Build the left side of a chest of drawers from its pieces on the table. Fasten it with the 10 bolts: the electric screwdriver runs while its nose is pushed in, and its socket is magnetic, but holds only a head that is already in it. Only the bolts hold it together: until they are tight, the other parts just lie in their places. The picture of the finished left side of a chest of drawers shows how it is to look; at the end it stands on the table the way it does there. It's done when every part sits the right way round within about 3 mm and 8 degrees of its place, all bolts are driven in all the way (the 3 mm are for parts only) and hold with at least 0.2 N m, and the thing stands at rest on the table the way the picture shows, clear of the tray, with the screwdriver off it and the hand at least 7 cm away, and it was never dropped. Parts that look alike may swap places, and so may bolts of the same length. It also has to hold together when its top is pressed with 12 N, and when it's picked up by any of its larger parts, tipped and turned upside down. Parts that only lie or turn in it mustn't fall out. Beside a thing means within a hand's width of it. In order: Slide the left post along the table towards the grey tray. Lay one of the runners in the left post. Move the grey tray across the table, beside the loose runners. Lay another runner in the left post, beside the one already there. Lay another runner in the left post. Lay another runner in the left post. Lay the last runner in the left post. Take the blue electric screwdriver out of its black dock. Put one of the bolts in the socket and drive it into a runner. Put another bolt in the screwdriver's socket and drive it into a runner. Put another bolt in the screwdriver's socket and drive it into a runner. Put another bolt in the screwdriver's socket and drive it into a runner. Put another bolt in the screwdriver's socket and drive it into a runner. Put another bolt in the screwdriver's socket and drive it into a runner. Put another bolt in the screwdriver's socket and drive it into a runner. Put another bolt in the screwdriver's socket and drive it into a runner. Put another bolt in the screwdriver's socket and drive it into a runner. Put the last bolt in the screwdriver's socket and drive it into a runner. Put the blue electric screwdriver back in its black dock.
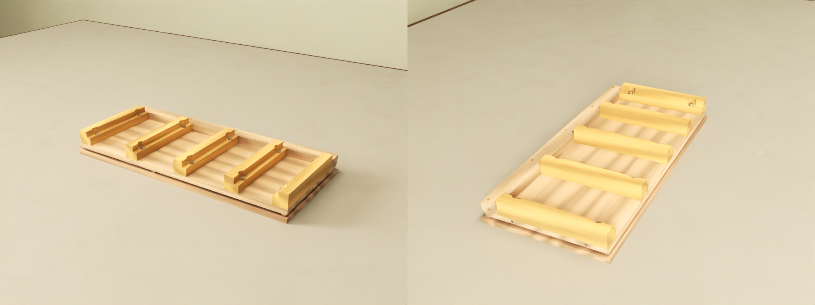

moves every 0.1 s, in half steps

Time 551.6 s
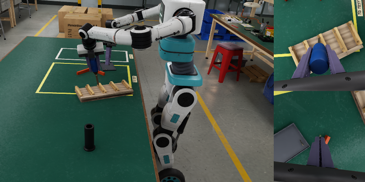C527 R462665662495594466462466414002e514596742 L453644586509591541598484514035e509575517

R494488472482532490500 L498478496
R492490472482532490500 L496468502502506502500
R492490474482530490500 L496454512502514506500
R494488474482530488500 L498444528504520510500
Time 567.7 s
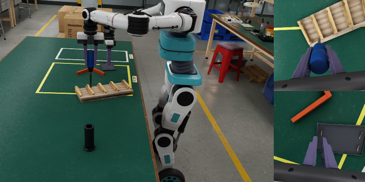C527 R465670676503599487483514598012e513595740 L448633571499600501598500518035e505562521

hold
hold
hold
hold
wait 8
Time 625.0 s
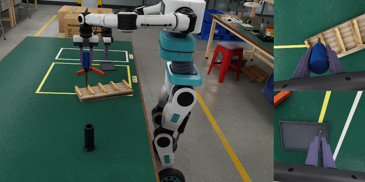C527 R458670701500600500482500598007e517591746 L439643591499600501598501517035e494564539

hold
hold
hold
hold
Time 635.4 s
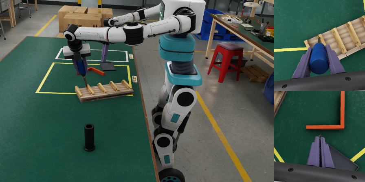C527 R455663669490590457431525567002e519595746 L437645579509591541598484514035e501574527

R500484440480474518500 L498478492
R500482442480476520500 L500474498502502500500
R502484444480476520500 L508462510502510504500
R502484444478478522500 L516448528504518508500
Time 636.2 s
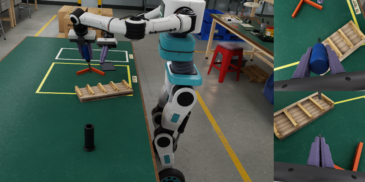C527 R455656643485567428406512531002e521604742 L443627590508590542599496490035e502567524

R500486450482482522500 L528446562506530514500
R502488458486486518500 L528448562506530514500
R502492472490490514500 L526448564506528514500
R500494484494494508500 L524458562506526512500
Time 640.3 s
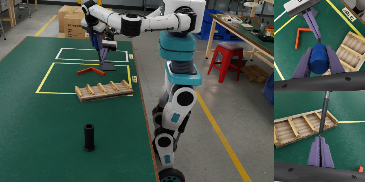C527 R455653633485556418402500519002e521608738 L452621616508589545590513458035e498566531

R500498500 L502506506
L502504504
L502502502
L502502502e500494498
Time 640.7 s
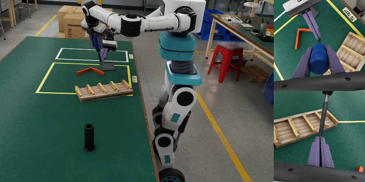C527 R455653634485556419402500519002e521608738 L452622617508589545590513458035e498566531

Re496498504 L502504502500496500500
L502502500498484492500
L502500500498472486500
L502502500496464482500
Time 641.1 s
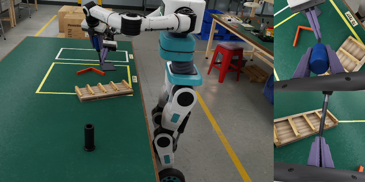C527 R455653634485556419402500519002e521608738 L452622617508589545596506472035e498565531

L502502500496458480500
L502504502496452476500
L502504502494446472500
L502504502494440470500
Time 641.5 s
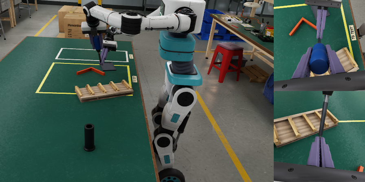C527 R455653633485556419402500518002e521608738 L453622617508589545598486511035e498564531

L502504502494436468500
L502502502494436468500
L502500502494436468500e500484502
L502502502494438470500
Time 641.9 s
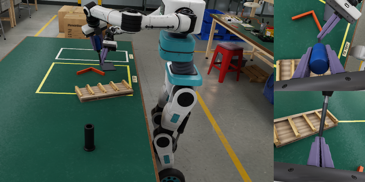C527 R455653634485556419402500519001e521608738 L453623617508589545575465556035e498562531

L502502500496456478500
L500502500500502500500
L500502500502540520500
L500502500504554528500
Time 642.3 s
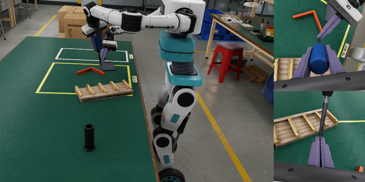C527 R455653633485556419402500519001e521609738 L453623617507589545580468551035e498562531

L500502500504550524500
L500502500502528514500
R500498500 L502504500500510506500
L502502500
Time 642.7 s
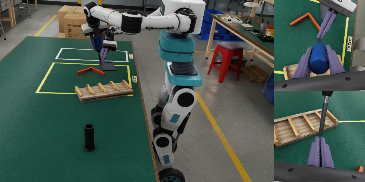C527 R455653634485556419402500518001e521609738 L453623617507589545590475535035e499563530

hold
hold
hold
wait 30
R500498500498500500514
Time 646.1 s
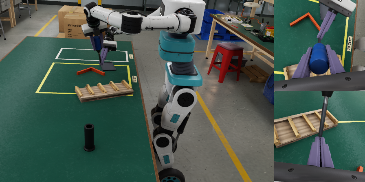C527 R455653633485556419402500519001e521609738 L453623617507589545590475535035e499563530

R500500500498500500511
hold
L500500500
hold
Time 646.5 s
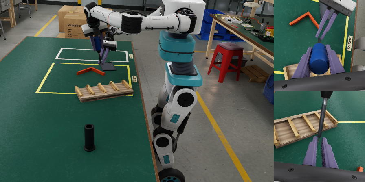C527 R455653633485555418402500519012e521609738 L453623617507589545590475535035e498563530

R502498506 L498490498
R504492512 L498482494
R506492528506504496500 L490480480496502502500
R508496548512508490500 L476484462488506504500
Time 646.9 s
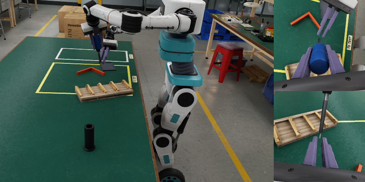C527 R456651637484557419402501520012e522607741 L452621615507590543591476534035e499562530

R508502560516512486500 L462498450482510506500
R506510564522516482500 L452514444476512508500
R506514562524520480500 L448522440472514510500
R508516560524520480500 L448522438470516510500e484482534
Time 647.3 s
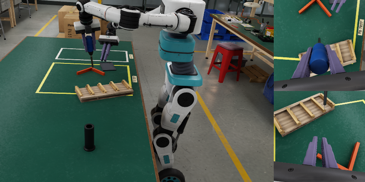C527 R457653650483570431406509532012e524600747 L442623602505596527595487529035e496559536

R512516560524520480500 L448520438470516510500
R510514560524520482500 L448520438470514510500
R510518560524520482500 L456526446474512508500
R510514558524522484500 L466530462482510506500
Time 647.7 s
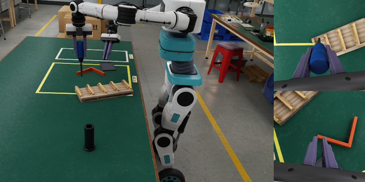C527 R460656663485584447414515549012e524594750 L431628589501600505598498520035e492557543

R512514560526522484500 L480530478490506504500
R510514562526522486500 L492520492496502502500
R508512562524524488500 L498510498
R508512564524524488500
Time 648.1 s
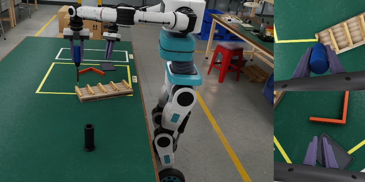C527 R462659677486593467426513566012e524591752 L428634586499600500599501517035e492560545

R508514564526524488500
R506512564526526490500
R506510562526526492500
R508512562526526494500
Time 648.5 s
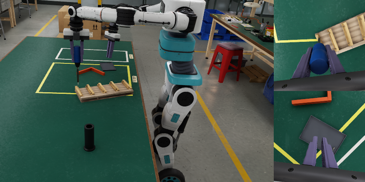C527 R464662691490599487441504581012e524589752 L428634586499600500598501517035e492560545

R508514560526526494500
R510512562526526494500
R510518556522522496500
R508526546518518498500
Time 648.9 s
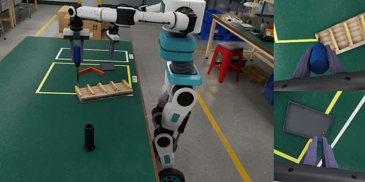C527 R466665704493599507458490590012e523589752 L428634586499600500598501517035e492560545

R504526528512512498500
R500520510506504498500
R500512502
hold
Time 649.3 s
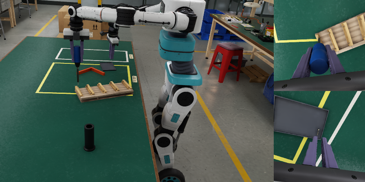C527 R466669708495599513462486592012e522591750 L428634586499600500598501517035e492560545

hold
hold
hold
hold
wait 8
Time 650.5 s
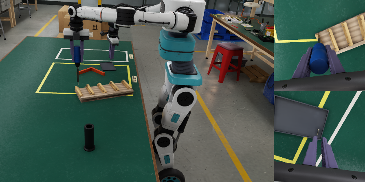C527 R466669708495599513462486592012e522591750 L428634586499600500598501517035e492560545

hold
hold
hold
hold
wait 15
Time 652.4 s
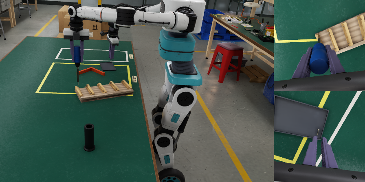C527 R466669708495599513462486592012e522591750 L428634586499600500598501517035e492560545

hold
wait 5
L502502500
L502508500
L502514498
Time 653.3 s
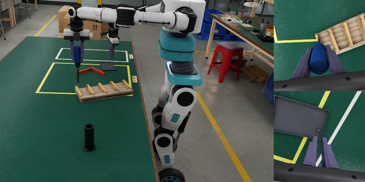C527 R466669708495599513462486592012e522591750 L428635586499600500598501517035e492560545

L502516498
L500514500
L500510500
L500506500
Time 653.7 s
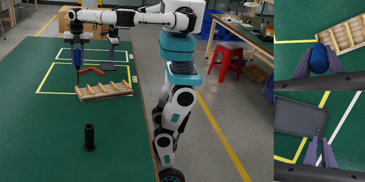C527 R466669708495599513462486592012e522591750 L428638586499600500598501517035e492562545

L500502500
L500500500
L500502502
L500504502
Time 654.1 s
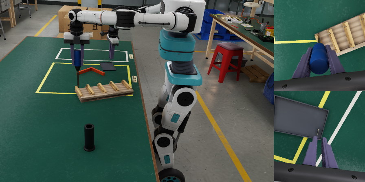C527 R466669708495599513462486592012e522591750 L428639586499600500598501517035e492562545

L502504500
L502508500
L500512500
L500512500
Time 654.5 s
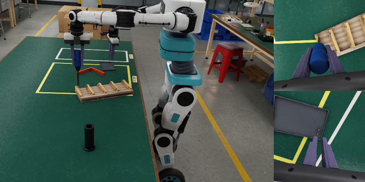C527 R466669708495599513462486592012e522591750 L428640586499600500598501517035e491563545

hold
hold
hold
hold
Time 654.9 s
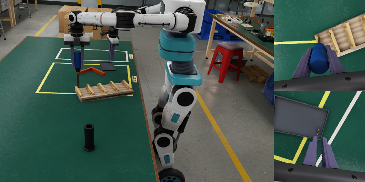C527 R466669708495599513462486592012e522591750 L428641586499600500598501517035e492563545

hold
L500498500
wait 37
R498504498 L502502500
R496508494 L502506500
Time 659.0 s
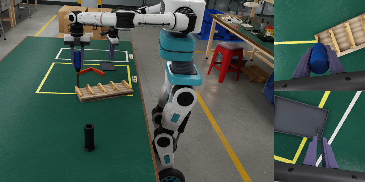C527 R466670707495599513462486592012e522591750 L429641586499600500598501517035e492563545

R490516492500502500500 L500508500
R484524490 L502508500
R486524492500502500500 L502510500
R490520496 L502512500
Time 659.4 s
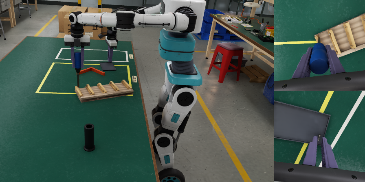C527 R463674706495599513464486592012e520593747 L429642586499600500598501517035e491564545

R494516498
R498514500 L500510498
R500510500
R502506500 L502510498
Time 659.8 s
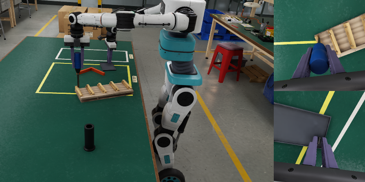C527 R463677706495599513464486592012e520595746 L428643586499600501598501517035e491564545

hold
R500502500
hold
R500500498500500500488
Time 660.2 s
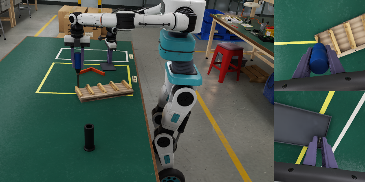C527 R463678706495599513464486592012e520595746 L429643586499600501598501517035e492564545

hold
L502510500
hold
hold
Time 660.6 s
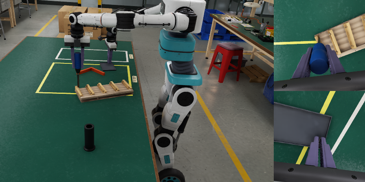C527 R463677705494599513464486592000e520595746 L429643586499600500598501517035e491564545

R500506502
hold
R498502498
R498502496
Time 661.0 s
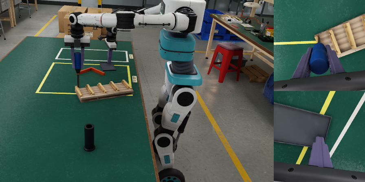C527 R463677705495599513464486592000e519595746 L429643586499600500598501517035e491564545

R498502494 L500508498
R498504494
R496504494
R496506494500500500514
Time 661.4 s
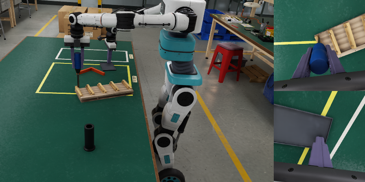C527 R462677704495599513464486592000e519595745 L429643586499600501598501517035e491564545

R498506498500500500511
hold
hold
hold
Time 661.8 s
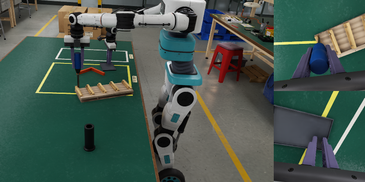C527 R462677703494599513464486592014e518595745 L428643586499600501598501517035e491564545

hold
R500500502e496492502
R500494500
R502484500496500498500
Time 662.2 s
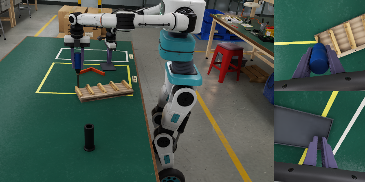C527 R462677703495599513464485592011e518594745 L428643586499600501598501517035e491564545

R510474504488500496500
R516470508484500494497
R516476508484500492506
R512486504488500494500
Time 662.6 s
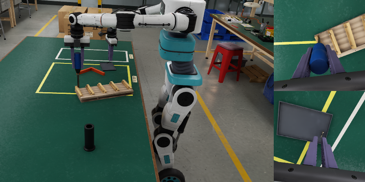C527 R465671705499600503463496593011e522591750 L428643586499600501598501517035e491564545

R504494502
R502500500498500498500
hold
hold
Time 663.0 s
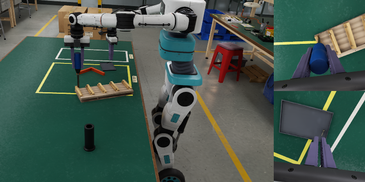C527 R466671705500600500464500593007e523590751 L428643586499600501598501517035e491564545

hold
hold
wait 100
R498498500 L500508500
R498494502504504502500 L500512500
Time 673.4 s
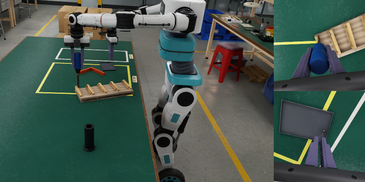C527 R466670705500600500464500593007e523590751 L428643586499600501598501517035e491565545

R498490504508510502504 L500514500
R496482504512516504500
R496480504514518504505
R496494502514516504500
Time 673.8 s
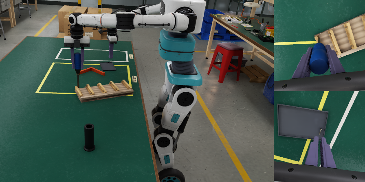C527 R465667706498600509474491596007e521590750 L428644586499600500598501517035e491565546

R496508502512514504500
R498514502
R500516502
R500510500 L502510498
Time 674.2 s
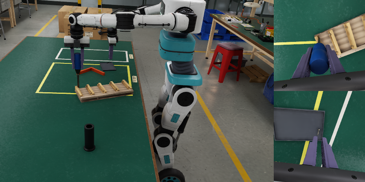C527 R465669706497599514480486597012e520591748 L428644586499600500598501517035e491565546

hold
L502510500
hold
hold
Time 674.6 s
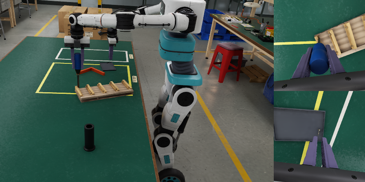C527 R465669706497599514480486597012e520591748 L429644586499600500598501517035e491565545

hold
hold
hold
hold
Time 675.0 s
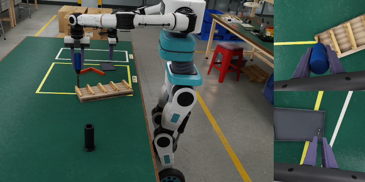C527 R465669706497599514480486597012e520591748 L429644586499600500598501517035e491565545

hold
hold
hold
hold
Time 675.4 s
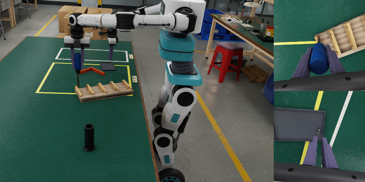C527 R465669706497599514480486597012e520591748 L429644586499600500598501517035e491565545

hold
L502510500
L500510500
hold
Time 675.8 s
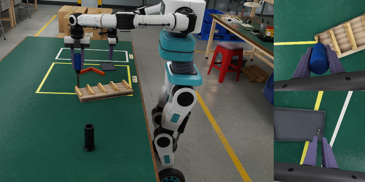C527 R465669706497599514480486597012e520591748 L428644586499600500598501517035e491565546

hold
hold
hold
hold
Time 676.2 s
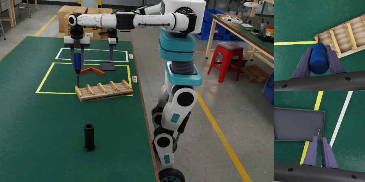C527 R465669706497599514480486597012e520591748 L428644586499600500598501518035e491565546

hold
hold
hold
hold
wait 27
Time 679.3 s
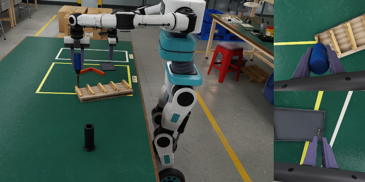C527 R465669706497599514480486597012e520591748 L428644586499600500598501517035e491565546

hold
hold
hold
hold
